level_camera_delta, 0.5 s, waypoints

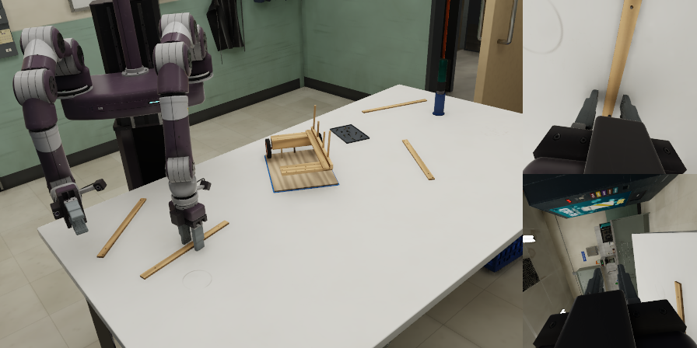R -483 622 991, 50 -1 -87, 0 100 0, 28. L -249 781 1110, 0 100 -1, -75 0 66, 42. Base. Camera 794, -4 47 88, 100 8 0

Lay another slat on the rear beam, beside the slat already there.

R500500500 L500500500500500500493 B500500500
